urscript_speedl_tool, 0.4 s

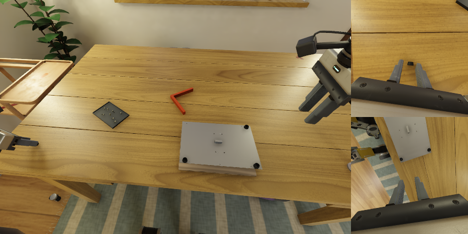R 300 252 225, 0 100 0, 17 0 98, 27. L -558 503 299, 14 91 39, 94 0 -34, 32. Base. Head 5 50. Camera 534, 0 77 64, 100 0 0

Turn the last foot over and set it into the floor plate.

speedl(in_tool([0.000, 0.000, 0.000, 0.00, 0.00, 0.00]), a=5) # right
rq_move(192) # right
speedl(in_tool([0.031, 0.003, 0.000, 0.00, -1.08, 0.00]), a=5) # left
rq_move(182) # left
set_base([0.000, 0.000, 0.000])
set_head([0.00, 0.00])
